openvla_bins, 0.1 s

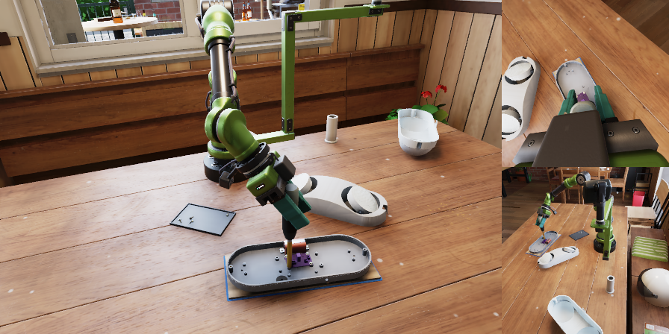R 95 89 647, 63 73 26, -22 49 -85, 35. Camera 556, -5 -87 -49

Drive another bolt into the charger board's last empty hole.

128 125 127 127 124 126 0
